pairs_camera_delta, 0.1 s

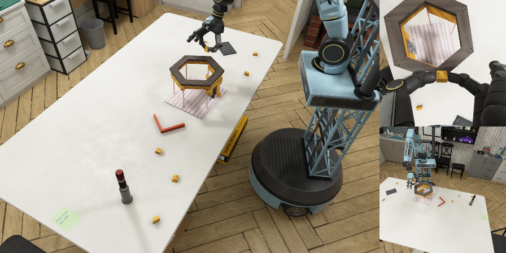R 92 -423 1626, -28 79 54, -69 -56 46, 20, tips 0 -25 158, 30 111 168, 0 19 160, -30 110 168. Base. Camera 1154, 0 -68 -73

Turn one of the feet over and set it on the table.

position x=+0 y=-7 z=-6 rotation rx=-6.2 ry=-4.6 rz=+3.9 grip=-14 thumb thumb_x=+0 thumb_y=+2 thumb_z=-1 index index_x=+0 index_y=+0 index_z=+0 middle middle_x=+0 middle_y=-3 middle_z=-1 ring ring_x=+0 ring_y=+1 ring_z=+0 | base forward=+0 left=+0 turn_left=+0.0
